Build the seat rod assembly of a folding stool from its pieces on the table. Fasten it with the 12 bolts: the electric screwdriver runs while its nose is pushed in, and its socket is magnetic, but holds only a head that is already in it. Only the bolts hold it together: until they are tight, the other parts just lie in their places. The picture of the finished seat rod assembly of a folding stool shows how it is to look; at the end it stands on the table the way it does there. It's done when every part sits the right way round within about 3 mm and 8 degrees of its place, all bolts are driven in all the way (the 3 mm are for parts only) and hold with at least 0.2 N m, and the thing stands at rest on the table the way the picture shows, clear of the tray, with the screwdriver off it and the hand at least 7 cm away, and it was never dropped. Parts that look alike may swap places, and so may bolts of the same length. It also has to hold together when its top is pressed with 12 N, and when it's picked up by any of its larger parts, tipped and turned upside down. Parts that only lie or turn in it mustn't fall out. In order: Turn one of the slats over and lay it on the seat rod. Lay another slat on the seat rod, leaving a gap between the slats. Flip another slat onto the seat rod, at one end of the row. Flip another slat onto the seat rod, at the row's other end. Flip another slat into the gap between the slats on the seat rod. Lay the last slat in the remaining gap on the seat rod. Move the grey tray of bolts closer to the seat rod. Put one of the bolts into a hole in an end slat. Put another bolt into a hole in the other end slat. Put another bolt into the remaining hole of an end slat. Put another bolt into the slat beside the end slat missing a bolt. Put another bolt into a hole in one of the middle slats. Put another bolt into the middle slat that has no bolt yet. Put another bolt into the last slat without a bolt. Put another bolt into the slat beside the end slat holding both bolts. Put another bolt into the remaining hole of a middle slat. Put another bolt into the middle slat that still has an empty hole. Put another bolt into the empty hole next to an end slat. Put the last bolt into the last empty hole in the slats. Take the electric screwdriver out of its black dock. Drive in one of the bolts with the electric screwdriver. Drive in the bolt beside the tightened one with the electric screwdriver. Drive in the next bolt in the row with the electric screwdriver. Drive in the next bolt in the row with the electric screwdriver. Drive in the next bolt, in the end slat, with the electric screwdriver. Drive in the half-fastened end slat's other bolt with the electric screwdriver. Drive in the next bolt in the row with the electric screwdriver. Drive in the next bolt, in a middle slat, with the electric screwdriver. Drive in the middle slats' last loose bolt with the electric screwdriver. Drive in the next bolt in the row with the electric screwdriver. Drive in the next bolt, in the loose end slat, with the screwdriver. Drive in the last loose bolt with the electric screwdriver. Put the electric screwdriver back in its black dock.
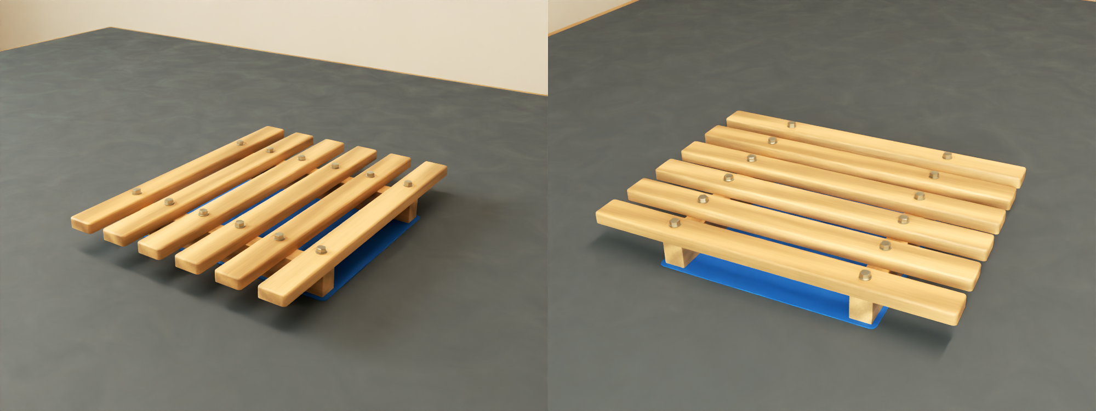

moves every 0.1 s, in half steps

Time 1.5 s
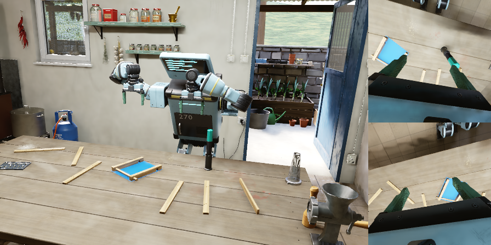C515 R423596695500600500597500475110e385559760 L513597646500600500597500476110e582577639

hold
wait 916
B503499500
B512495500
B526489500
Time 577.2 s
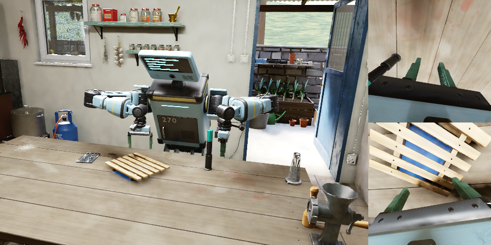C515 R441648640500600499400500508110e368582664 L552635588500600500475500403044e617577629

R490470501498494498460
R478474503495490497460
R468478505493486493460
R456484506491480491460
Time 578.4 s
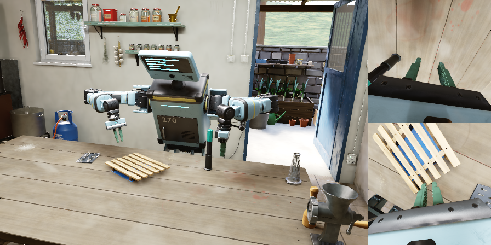C515 R409642646526595482411517457014e350590718 L552635588500600500475500403044e617577629

R435506512484470488500
R435510512484470488500
R435512512486470488500
R435510514486470488500
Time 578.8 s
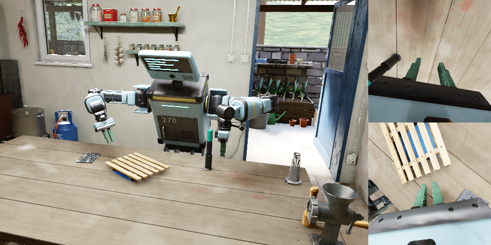C515 R394644648540589479425519436014e352591734 L552635588500600500475500403044e617577629

R436508516486470488500e509510533
R436510516486470488500
R435512512486468488500
R435512512486468488500
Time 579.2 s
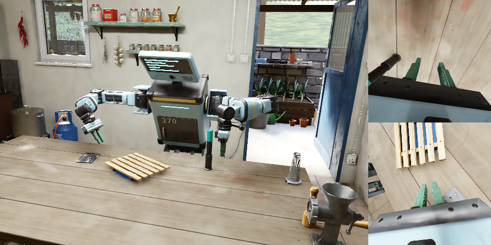C515 R380646652553583481444517419014e354593738 L552635588500600500475500403044e617577629

R437514513486470488500
R437514513484470488500
R435516514484470488500
R435518514486470488500
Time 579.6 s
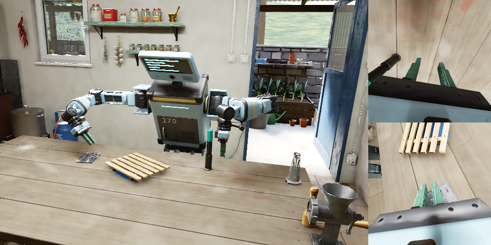C515 R365649655565575485466511407014e353593735 L552635588500600500475500403044e617577629

R440522515486470488500
R445524514486472488500e493498451
R449522512488474490500
R459524510491480493500
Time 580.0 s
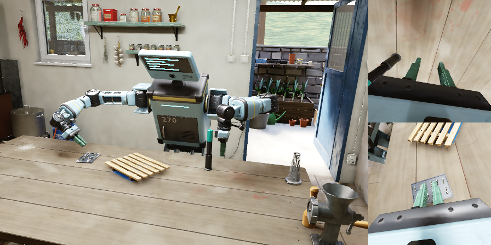C515 R353654658574567493487504401014e351593724 L552635588500600500475500403044e617576629

R469526509493484495500e496504460
R477522507495490497500
R486516502498494498500
R494516503
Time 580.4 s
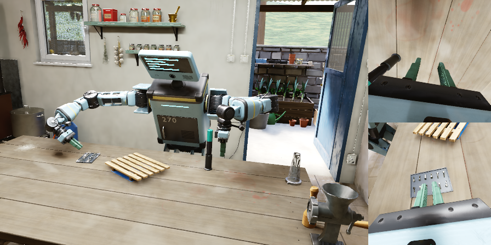C515 R348659659577564497496500400014e350595716 L552635588500600500475500403044e617576629

R498510500
R500506500
hold
hold
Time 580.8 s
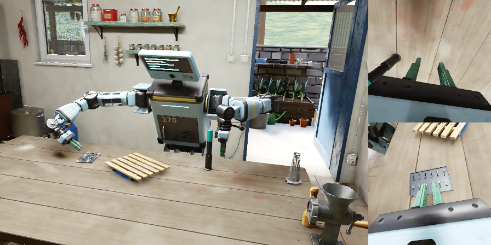C515 R347660659577564497496501400014e350595716 L552635588500600500475500403044e617576629

hold
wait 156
R504502499
R510506501
R516512500500502500500
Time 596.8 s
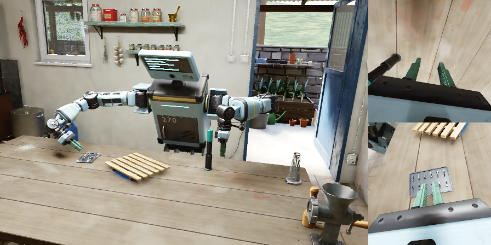C515 R348661659577564497496501400014e350595716 L552635588500600500475500403044e617576629

R522516497
R528520496500504500500
R532524495
R532524495500502500500
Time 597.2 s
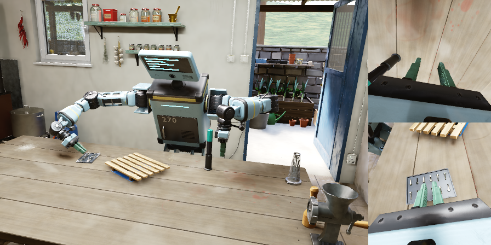C515 R354665658577564496494501400014e351595718 L552635588500600500475500403044e617576629

R532522495498504500500
R530522498
R526520498500502500500
R518518497
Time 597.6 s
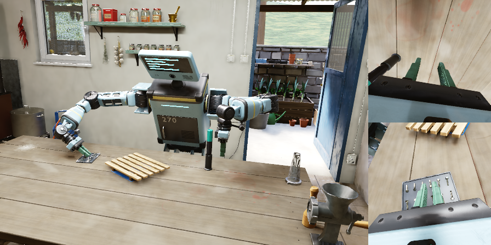C515 R361670658576564494492500400014e351596720 L552635588500600500475500403044e617576629

R512516498
R508510499
R504504499
hold
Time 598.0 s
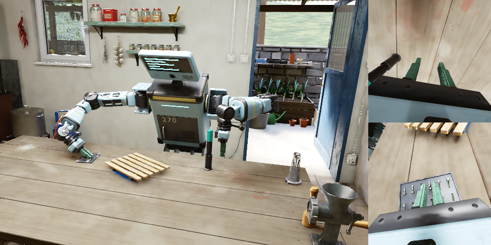C515 R363673657576564494492500400014e351596719 L552635588500600500475500403044e617576629

R500502500
R500502500500500500486
hold
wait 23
R500498500
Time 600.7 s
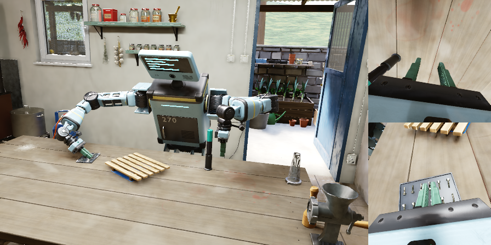C515 R363673657576564494492500400008e351596719 L552635588500600500475500403044e617576629

R500494500
R500484498
R498476500
R502472498500502502500
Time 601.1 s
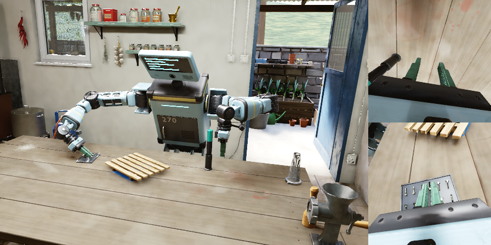C515 R363670657576564494492500400008e351596720 L552635588500600500475500403044e617576629

R507470495503502506500
R512470488503502510500
R518474483504504516500
R525478478505504521500
